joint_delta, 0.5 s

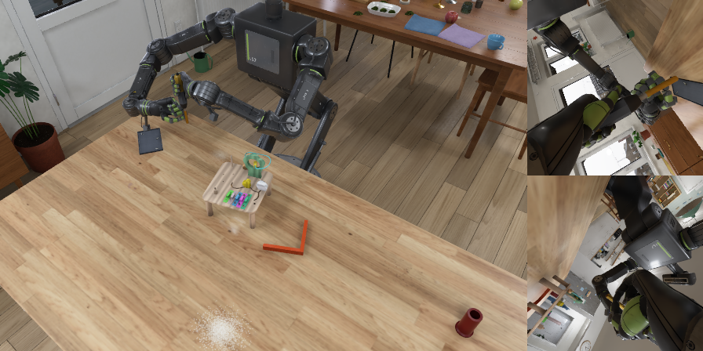R joints 63 47 -80 72 -10 87 -18, 464 -119 934, 27 96 8, -96 27 1, 0, tips 17 40 106, 19 53 108, 7 44 69, -10 41 61, -21 40 56. L joints 63 13 -49 90 104 -60 -121, 480 -141 1054, 49 -82 -30, 87 49 7, 0, tips 65 -96 79, 21 -31 74, 5 -28 61, -11 -28 56, -27 -35 65. Torso joints 364. Base. Camera 1253 895 1890, -55 -43 -71, -60 80 -2

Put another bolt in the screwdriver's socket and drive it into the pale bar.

R498513497525494466508500t500501500i500498499m500500499l500500500 L502510492522474521538500t499500501i500500496m500499498r500499497l500499498 B500500500
